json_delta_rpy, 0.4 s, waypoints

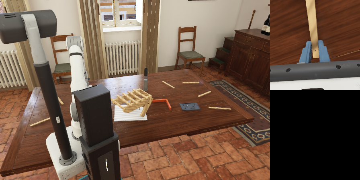R 508 -181 38, 0 0 -100, -59 -81 0, 15. Base. Camera -782 227 874, 70 -50 -50, -58 -82 0

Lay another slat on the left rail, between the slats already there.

{"arm": {"position": {"x": -47.7, "y": -61.9, "z": 131.2}, "rotation": {"roll": 0.5, "pitch": 0.6, "yaw": -26.8}, "grip": 0.10}}
